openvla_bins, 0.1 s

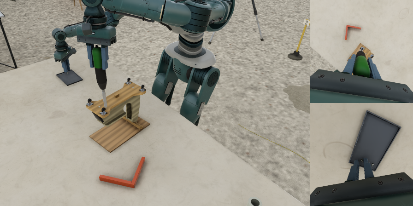R -512 -197 1557, 1 81 59, -27 57 -77, 15. L -181 -125 862, -3 88 48, -95 -17 26, 34. Base. Camera 800, 0 -80 -60

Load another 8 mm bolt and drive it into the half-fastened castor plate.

128 128 128 128 128 128 34 128 130 129 128 128 128 0 128 128 128
